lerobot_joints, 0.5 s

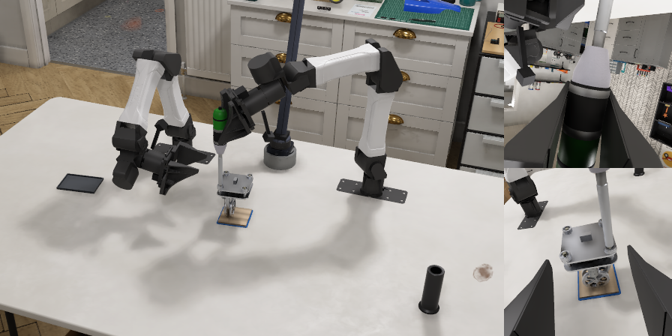R joints 0 20 114 71 14 64, 339 -123 165, -11 97 -22, 99 11 1, 75. L joints 50 -3 99 18 90 0, 357 -55 262, 58 -70 -41, 77 64 0, 35. Camera 1810 527 1150, -80 -27 -53, -33 94 2
{"right_j1.pos": 0.4, "right_j2.pos": 20.1, "right_j3.pos": 113.5, "right_j4.pos": 70.9, "right_j5.pos": 14.1, "right_j6.pos": 64.5, "right_grip.pos": 99, "left_j1.pos": 49.9, "left_j2.pos": -2.6, "left_j3.pos": 98.5, "left_j4.pos": 18.4, "left_j5.pos": 89.6, "left_j6.pos": -0.1, "left_grip.pos": 47}

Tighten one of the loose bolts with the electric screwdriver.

{"right_j1.pos": 0.4, "right_j2.pos": 20.1, "right_j3.pos": 113.5, "right_j4.pos": 70.9, "right_j5.pos": 14.1, "right_j6.pos": 64.5, "right_grip.pos": 99, "left_j1.pos": 49.9, "left_j2.pos": -2.6, "left_j3.pos": 99.2, "left_j4.pos": 17.8, "left_j5.pos": 89.5, "left_j6.pos": 0.0, "left_grip.pos": 34}
